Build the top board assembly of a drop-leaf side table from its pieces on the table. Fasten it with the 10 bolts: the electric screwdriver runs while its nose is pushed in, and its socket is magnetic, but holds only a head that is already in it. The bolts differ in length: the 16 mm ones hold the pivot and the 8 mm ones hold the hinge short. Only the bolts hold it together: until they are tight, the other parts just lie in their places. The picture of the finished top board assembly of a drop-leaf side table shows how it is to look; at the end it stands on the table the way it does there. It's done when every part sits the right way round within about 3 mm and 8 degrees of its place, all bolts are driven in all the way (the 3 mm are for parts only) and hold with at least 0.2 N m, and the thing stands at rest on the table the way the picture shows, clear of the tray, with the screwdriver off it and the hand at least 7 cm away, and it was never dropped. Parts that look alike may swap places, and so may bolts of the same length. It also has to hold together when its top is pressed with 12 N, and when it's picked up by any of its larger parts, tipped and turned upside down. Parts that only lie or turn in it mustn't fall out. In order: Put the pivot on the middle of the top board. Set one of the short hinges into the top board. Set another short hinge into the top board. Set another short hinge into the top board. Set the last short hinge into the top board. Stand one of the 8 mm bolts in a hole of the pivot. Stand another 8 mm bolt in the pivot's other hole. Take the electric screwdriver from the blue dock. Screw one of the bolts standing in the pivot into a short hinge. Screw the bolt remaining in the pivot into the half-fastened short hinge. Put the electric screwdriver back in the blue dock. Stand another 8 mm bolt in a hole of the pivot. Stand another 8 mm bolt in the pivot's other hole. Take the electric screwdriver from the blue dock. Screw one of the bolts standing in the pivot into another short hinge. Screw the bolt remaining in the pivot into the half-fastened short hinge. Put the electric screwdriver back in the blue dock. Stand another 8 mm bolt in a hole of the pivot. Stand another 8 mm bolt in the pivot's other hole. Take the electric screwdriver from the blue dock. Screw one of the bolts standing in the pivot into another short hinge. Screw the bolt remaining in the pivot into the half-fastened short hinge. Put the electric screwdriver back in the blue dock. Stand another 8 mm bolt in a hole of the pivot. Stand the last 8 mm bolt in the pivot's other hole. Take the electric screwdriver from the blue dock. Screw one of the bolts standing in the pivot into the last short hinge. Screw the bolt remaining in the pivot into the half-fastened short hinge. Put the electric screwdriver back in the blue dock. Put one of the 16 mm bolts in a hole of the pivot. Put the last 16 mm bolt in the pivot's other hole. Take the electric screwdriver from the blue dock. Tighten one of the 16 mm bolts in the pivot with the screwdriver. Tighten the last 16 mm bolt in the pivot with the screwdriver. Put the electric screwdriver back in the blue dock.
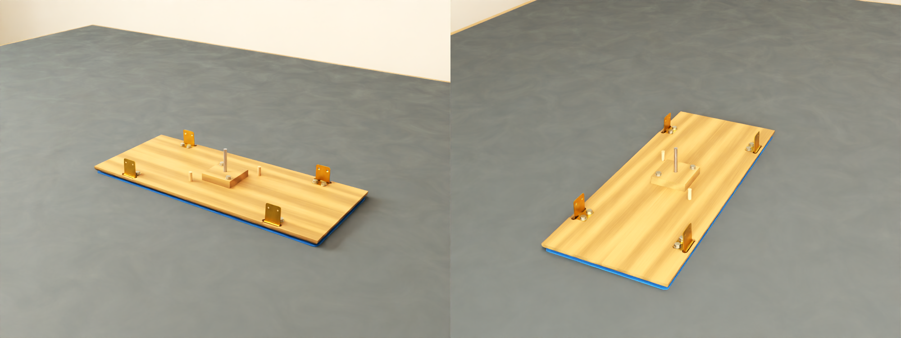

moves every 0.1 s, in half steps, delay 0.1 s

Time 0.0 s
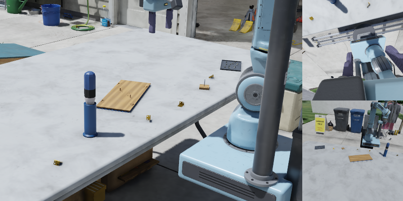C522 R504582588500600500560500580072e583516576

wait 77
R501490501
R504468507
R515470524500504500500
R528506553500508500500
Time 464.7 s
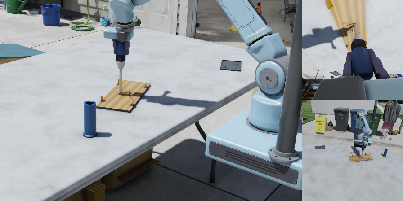C522 R480627682504599517403500526033e551544655

hold
hold
hold
hold
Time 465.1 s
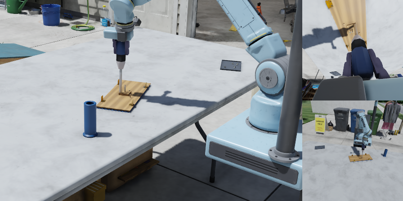C522 R480627682504599516403500526033e551544655

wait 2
R500500500
R500504500
R500508500
R500508500
R500508500
hold
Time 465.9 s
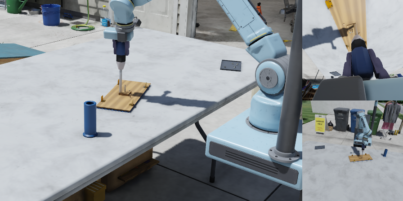C522 R480627682504599517403500526033e551545655

R500498500500500500500
hold
hold
hold
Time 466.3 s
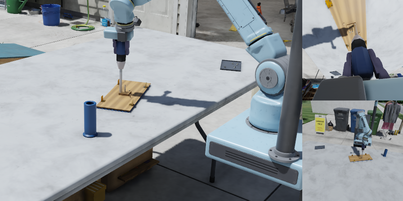C522 R480627682504598517403500526033e551544655

hold
hold
hold
hold
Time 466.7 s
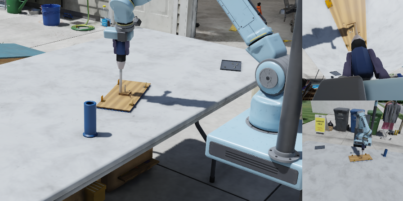C522 R480627682504598517403500526033e551544655

R499500499
hold
R500500497
hold
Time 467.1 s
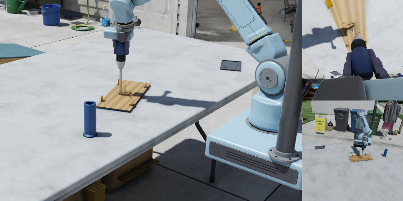C522 R480627682504598517403500526033e551544655

hold
hold
R500496500
hold
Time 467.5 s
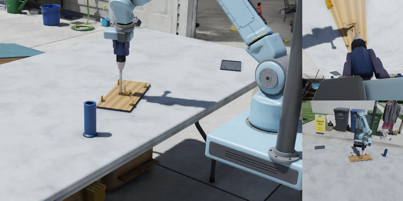C522 R480627682504598517403500526033e551544655

hold
hold
Re497498491
hold
R499500499
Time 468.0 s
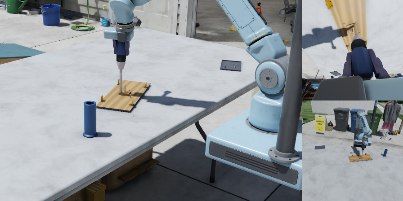C522 R480627682504598517403500526033e550544654

R500506500
R500510500
R500512500
R500512500
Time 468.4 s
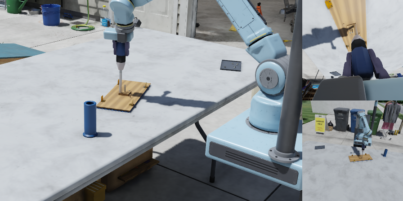C522 R480628682504598517403500526033e550544654

R500510500
R499498499
hold
hold
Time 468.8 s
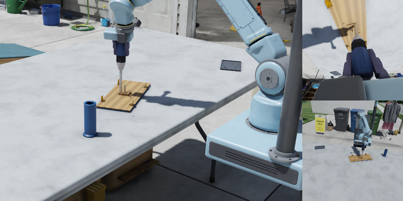C522 R480627682505598517403500526033e550544654

hold
R500504500
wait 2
R500502500
hold
R501500501
hold
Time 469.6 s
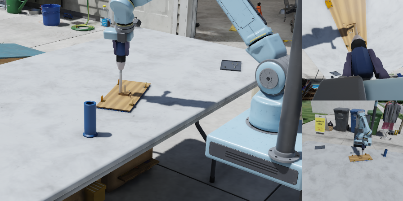C522 R480627682504598517403500526033e550544654

hold
R500500500
hold
hold
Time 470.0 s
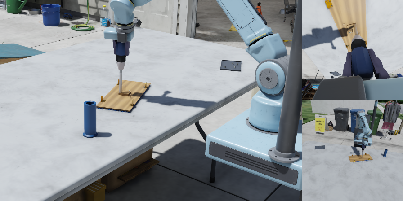C522 R480627682504598517403500526033e550544654

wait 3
R500496500
R500490500
R500486500
R500484500
R500486500
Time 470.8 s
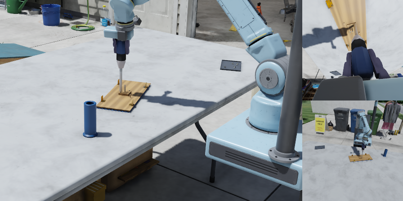C522 R480626682504598517403500526033e551544654

R500488500
R500492500
hold
hold
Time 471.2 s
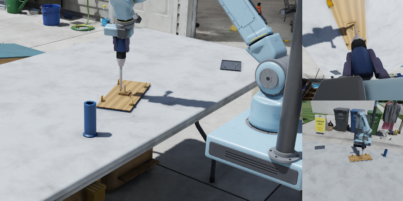C522 R480624682504598517403500526033e551543653

hold
Re493496487
hold
hold
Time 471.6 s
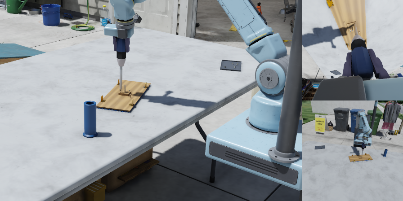C522 R480624682505598517403500526033e550543652

hold
hold
R501488499
R501466499
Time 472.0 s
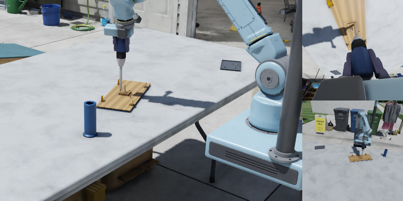C522 R480624682505598517403500526033e550543652

R493452487501506501500
R477462464501520501500
R465478445500530500500
R458490441500536500500
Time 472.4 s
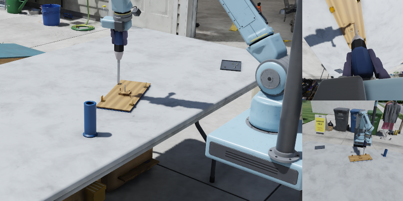C522 R477616677506598517407499536033e550541648

R458496444500538500500
R462498448500538500500
R467504454500532500500
R471516461500526500500
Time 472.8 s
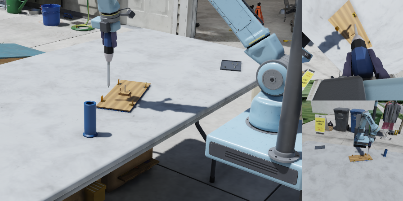C522 R469615665510598514420499560033e542544642

R477524472500520500500
R488526484500512500500
R495518494500506500500
R499508499
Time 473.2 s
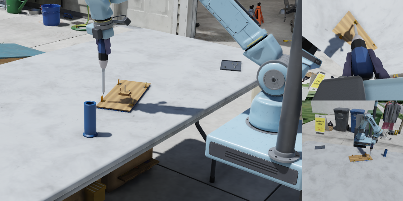C522 R465621660512598513429500570033e536549639

hold
R501498499
hold
hold
hold
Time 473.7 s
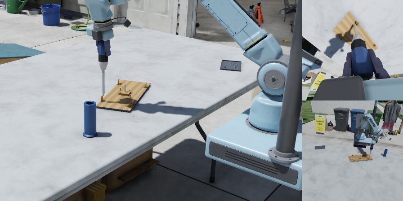C522 R465622660512598513429500570033e536549639

hold
hold
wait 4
R499502501
R500506503
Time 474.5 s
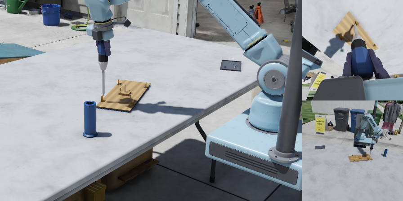C522 R465621660512598513429500570033e536549639

R500508503
R500508503
R500510503
R501510504
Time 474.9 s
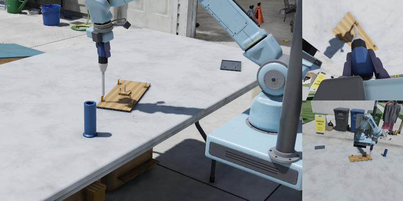C522 R465623660512598513429500570033e535550640

R501508501
R501508501
R500508500
R500504500
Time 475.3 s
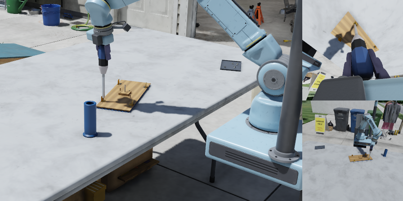C522 R465626661512598513429500570033e535550641

R500502500
hold
hold
hold
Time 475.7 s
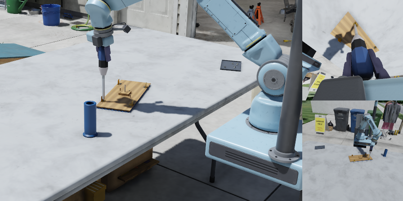C522 R465627661512598513429500570033e535551641

R501498499
hold
R500498500
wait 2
R501500499
